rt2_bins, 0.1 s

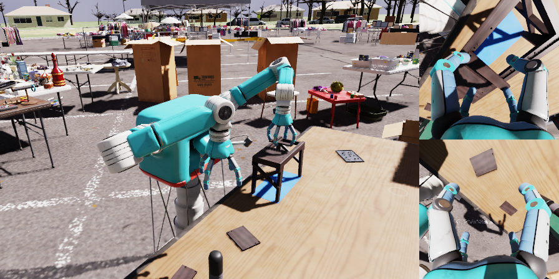R 384 -288 278, -1 0 -100, 0 -100 0, 124, tips 0 -69 123, 69 0 123, 0 69 123, -69 0 123. L 383 197 230, 0 0 -100, 2 100 0, 79, tips 0 46 123, 50 0 123, 0 -47 123, -50 0 123. Base. Camera 825 -938 722, -55 75 -38, 81 58 -2

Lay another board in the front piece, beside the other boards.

0 128 128 128 128 128 128 5 128 128 128 128 128 128 128 128 128 128 128 128 127 128 126 128 128 128 94 128 128 128 127 128 127 128 128 128 129 128 127 128 128 128
